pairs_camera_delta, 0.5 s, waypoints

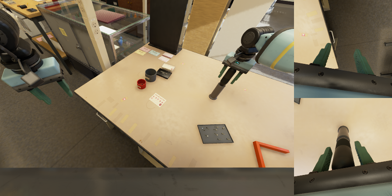R 421 -104 599, 0 62 79, -69 -57 45, 56. L -298 -5 382, 0 61 79, -87 39 -30, 56. Base. Head 0 52. Camera 567, 0 -62 -79

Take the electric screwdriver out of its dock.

R: position x=+0 y=+0 z=+0 rotation rx=+0.5 ry=+0.0 rz=+0.0 grip=-28 | L: position x=+0 y=+0 z=+0 | base forward=+0 left=+0 turn_left=+0.0
